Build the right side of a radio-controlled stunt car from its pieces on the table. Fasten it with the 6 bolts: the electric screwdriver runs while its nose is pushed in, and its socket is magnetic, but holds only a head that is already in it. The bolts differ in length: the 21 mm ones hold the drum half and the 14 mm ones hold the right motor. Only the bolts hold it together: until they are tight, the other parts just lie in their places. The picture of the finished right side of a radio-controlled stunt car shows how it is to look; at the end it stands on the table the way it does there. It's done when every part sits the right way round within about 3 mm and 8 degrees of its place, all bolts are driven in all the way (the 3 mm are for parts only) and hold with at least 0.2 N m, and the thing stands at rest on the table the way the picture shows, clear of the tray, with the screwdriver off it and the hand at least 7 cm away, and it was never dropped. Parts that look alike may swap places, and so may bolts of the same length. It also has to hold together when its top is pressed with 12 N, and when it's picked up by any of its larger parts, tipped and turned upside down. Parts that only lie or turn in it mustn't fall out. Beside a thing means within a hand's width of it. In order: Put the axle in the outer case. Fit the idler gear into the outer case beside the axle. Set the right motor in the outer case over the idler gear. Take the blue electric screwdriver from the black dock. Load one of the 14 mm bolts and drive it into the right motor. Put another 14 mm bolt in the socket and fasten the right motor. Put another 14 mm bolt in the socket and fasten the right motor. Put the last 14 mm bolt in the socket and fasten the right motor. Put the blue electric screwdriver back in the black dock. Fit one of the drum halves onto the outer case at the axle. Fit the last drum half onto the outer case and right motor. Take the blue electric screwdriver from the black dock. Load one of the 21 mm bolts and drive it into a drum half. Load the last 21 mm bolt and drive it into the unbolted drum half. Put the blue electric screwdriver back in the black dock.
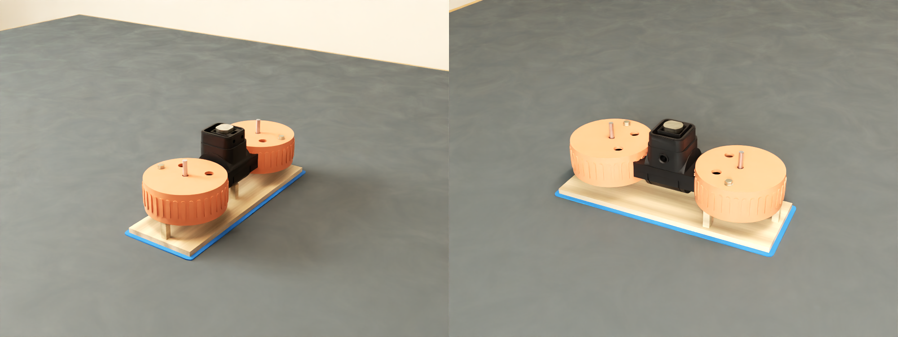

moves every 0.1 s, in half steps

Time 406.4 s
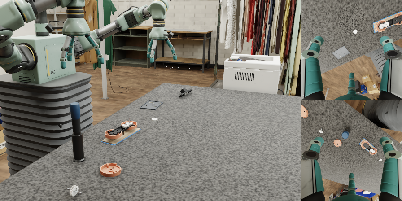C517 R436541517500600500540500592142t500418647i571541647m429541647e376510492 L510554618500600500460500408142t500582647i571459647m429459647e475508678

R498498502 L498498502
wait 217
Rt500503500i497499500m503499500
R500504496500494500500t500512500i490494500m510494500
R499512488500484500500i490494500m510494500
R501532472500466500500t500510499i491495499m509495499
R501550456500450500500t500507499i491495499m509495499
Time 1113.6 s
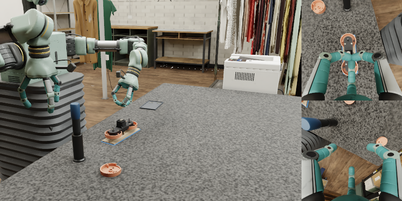C517 R418567473497600506460504409085t500449647i544525647m456525647e351525467 L466600568467582453406471516000t500507633i507496633m494496632e478546666

R496512486500498500500m497502500
R492528469498496500500
R490546451498494498500
R488564431498490498500
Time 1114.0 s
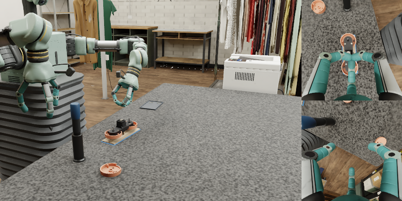C517 R417571469497600506461504408091t500446647i546527647m453527647e350527466 L466600568467582453406471516000t500507633i507496633m494496632e478546666

R486578415498490498500
R483586405496488498500
R479590402496488496500
R479590400496488496500
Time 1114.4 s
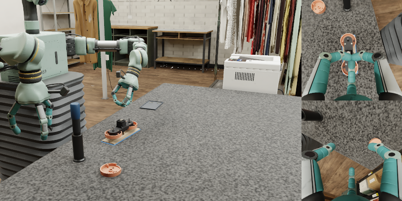C517 R415584455498600504467503406091t500446647i546527647m453527647e348532465 L466600568467582453406471516000t500507633i507496633m494496632e478546666

R481588400496488496500
R481590400496488496500
R481590402494486499500
R481592404494488499500
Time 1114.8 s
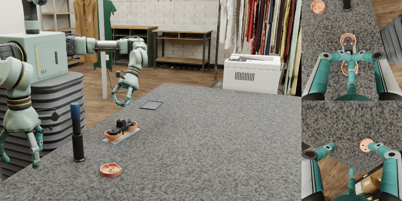C517 R413598439499600503473503404091t500446647i546527647m453527647e348538465 L466600568467582453406471516000t500507633i507496633m494496632e478546666

R481590408494488499500
R485586421496490498500
R487580437496492498500
R489570459
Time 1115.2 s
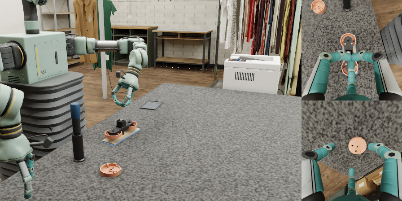C517 R411612426499600501479501402091t500446647i546527647m453527647e353544465 L466600568467582453406471516000t500507633i507496633m494496632e478546666

R493558477498496498500
R495542491
R496526498
R498514502
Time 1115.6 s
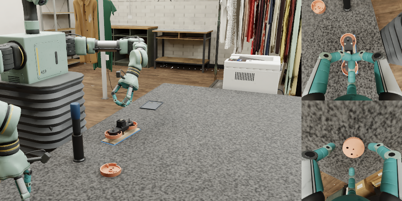C517 R410620422500600501481500402091t500446647i546527647m453527647e355548465 L466600568467582453406471516000t500507633i507496633m494496632e478546666

hold
hold
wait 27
R498498502
R498500502
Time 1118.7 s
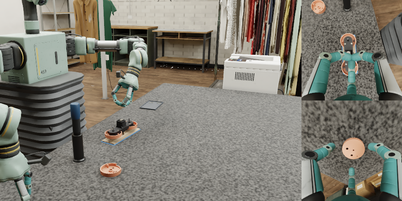C517 R410621422500600500481500402091t500446647i546527647m453527647e355548465 L466600568467582453406471516000t500507633i507496633m494496632e478546666

R498508500
R498514498
R498522496
R498528496
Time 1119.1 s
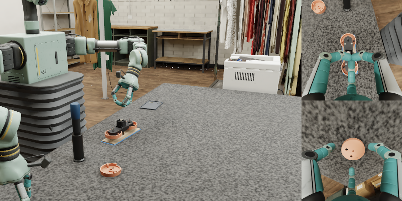C517 R410624422500600500481500402091t500446647i546527647m453527647e356549465 L466600568467582453406471516000t500507633i507496633m494496632e478546666

R498530496
R498528498
R498524500498500498500
R498518502
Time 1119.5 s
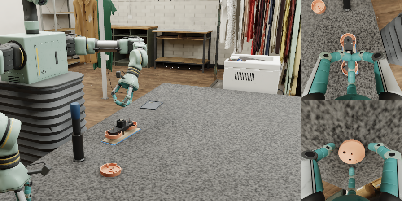C517 R410628421500600500480500402091t500446647i546527647m453527647e358552466 L466600568467582453406471516000t500507633i507496633m494496632e478546666

R498514504
hold
R498502504
hold
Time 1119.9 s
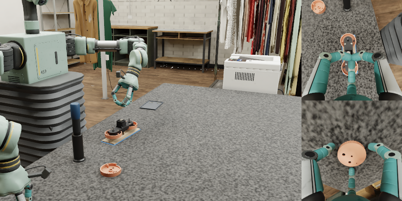C517 R410631421500600500481500402091t500446647i546527647m453527647e357553466 L466600568467582453406471516000t500507633i507496633m494496632e478546666

hold
Rt500503500i498499500m502499500
Rt500505500i496497500m504498500
Rt500505500
Rt500505500i496497500m504497500
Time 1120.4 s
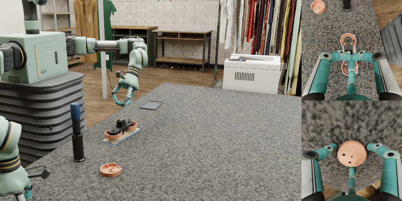C517 R410631421500600500481500402085t500450647i544525647m456526647e357553466 L466600568467582453406471516000t500507633i507496633m494496632e478546666

Rt500505500i496498500m504497500
Rt500505500i495498500m504497500
Rt500505500i495498500m504498500
Rt500505500i496498500m505498500
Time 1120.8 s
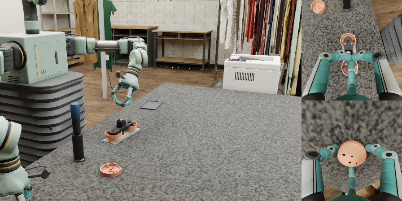C517 R410631421500600500481500402076t500455647i540523647m459523647e357553466 L466600568467582453406471516000t500507633i507496633m494496632e478546666

Rt500499500i500499500m505498500
Rt500499500i501500500m504498500
Rt500503500i497498500m502499500
Rt500509498i490494498m509495498
Rt500514497i483490496m515491496
Rt500515497i482489495m518490495
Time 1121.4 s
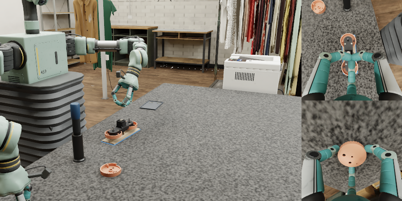C517 R410631421500600500481500402069t500458646i537522646m464521646e357553466 L466600568467582453406471516000t500507633i507496633m494496632e478546666

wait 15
Rm516490496
hold
hold
hold
hold
L498496504
R498492504 L501494510502498500500
R498484504 L504488522504496500500
R499470506 L510482537508494499500
R499450506500502500500 L518472552512492497500
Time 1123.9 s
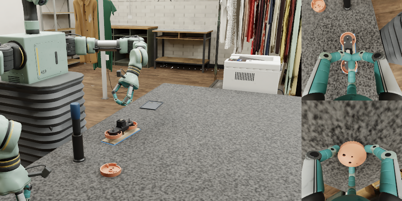C517 R410630421500600500481500402069t500458646i537522646m464521646e357552466 L467599570468583454405471514000t500507633i507496633m494496632e478545668

R501430508 L524464572518488496500
R506412515500504500500 L530458585522486496500
R512396531500508500500 L533454597524484495500
R518388548500514500500 L534452601526482495500
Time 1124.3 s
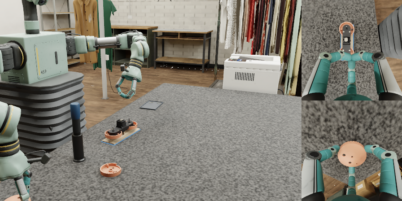C517 R410620422500600500479500402068t500458646i537522646m464521646e354547465 L471595580472587459404472507000t500507633i507496633m494496632e477538676

R524384566500520500500 L536452603525482493500
R527382579500524500500 L536452603525482493500
R532382589500526502500 L538454604525482493500
R533380593500528502500 L538454604525480491500
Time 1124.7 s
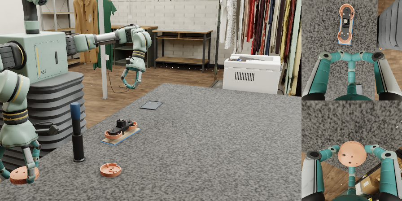C517 R414603432501600499470500405068t500458646i537522646m464521646e351539465 L477588596478592468403475494000t500507633i507496633m494496632e473530685

R533380595500528502500 L538454602525480491500
R531380597500528500500 L536452601525480491500
R533382597500528500500 L534452601523480489500
R535388599500530500500i482490496 L532450601523480489500
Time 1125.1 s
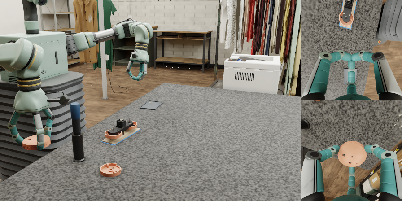C517 R419585446500600499456499410068t500458646i537522646m464521646e351532466 L483581611485597479404481481000t500507633i507496633m494496632e469523692

R538400602502530500500 L534450603523480489500e466456540
R538416608502534500500m517491496 L534450603523480489500
R542440618502536500500i483490496 L536450601523480489500
R545460628500538502500 L533452595521480488500
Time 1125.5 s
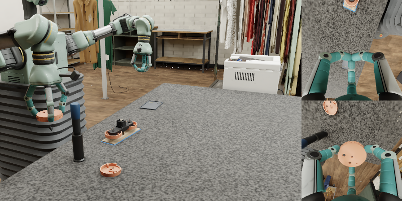C517 R426569464500600499439500420068t500458646i537522646m464521646e357526467 L489573629493599490406490467000t500507633i507496633m494496632e463517699

R548476635500540502500 L527460581519484490500
R550486641500542502500 L520468566515486490500
R552490643500544500500 L514476549511490493500
R554496643502544500500i483489496 L508484533
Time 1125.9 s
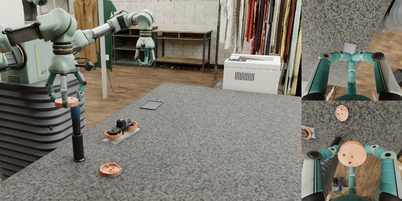C517 R434567484499600499424499435068t500459646i537522646m464521646e367525470 L493568641499600498409498459000t500507633i507496633m494496632e459513703

R554498643502544498500 L504490520
R552506641502542500500 L501494510
R550518635500542500500
R547536630500540500500
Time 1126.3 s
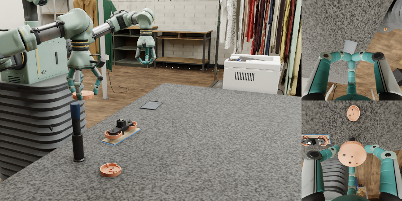C517 R442567506499600499411499454068t500459646i537522646m464521646e382526475 L494567643500600500409500458000t500507633i507496633m494496632e458513704

R542558622500538500500
R539576614502536498500
R538588608502534498500
R538594606502532498500
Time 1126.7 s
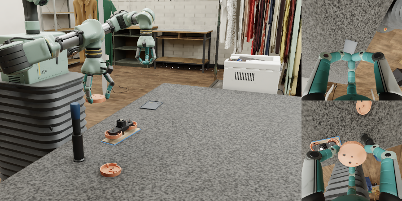C517 R449578524499600499404499473068t500459646i537522646m464521646e396534481 L494567643500600500409500458000t500507633i507496633m494496632e458513704

R538596604502532500500
R536598603500532500500m516491496
R533600599500532500500e570588565
R532600591500530498500
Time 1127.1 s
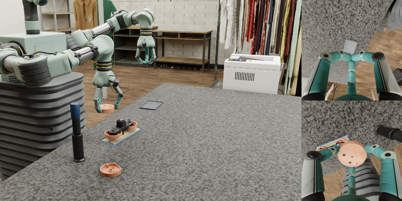C517 R455593540499600499401499489068t500459646i537522646m464521646e408546490 L494567643500600500409500458000t500507633i507496633m494496632e458513704

R527598575500524498500
R521592558502518498500
R510582535
R502566520500506500500
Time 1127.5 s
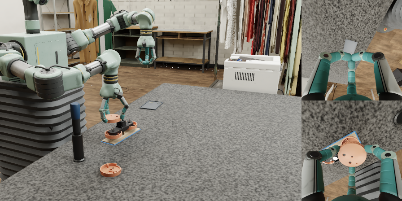C517 R459608550499600500400499501068t500459646i537522646m464521646e414557498 L494567643500600500409500458000t500507633i507496633m494496632e458513704

R499546508
R498530502500502500500i482490495
R498514500
hold
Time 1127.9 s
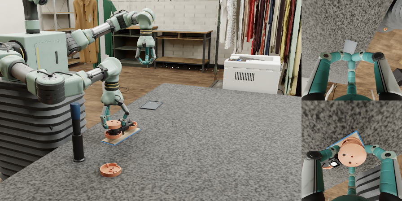C517 R460614552499600499400499502068t500459646i537522646m464521646e414562499 L494567643500600500409500458000t500507633i507496633m494496632e458513704

hold
hold
hold
hold
hold
hold
hold
hold
hold
hold
hold
hold
Ri483489496
hold
hold
hold
hold
hold
hold
hold
Ri483489495
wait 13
R498502500
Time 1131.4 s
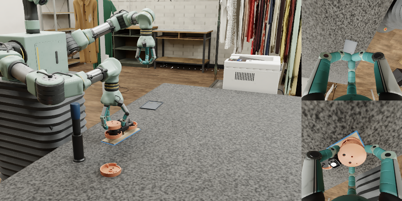C517 R459615552499600500400499502068t500459646i537522646m464521646e414562499 L494567643500600500409500458000t500507633i507496633m494496632e458513704

R500508500502498500500
R500512500
R500514500
R500510498502498498500
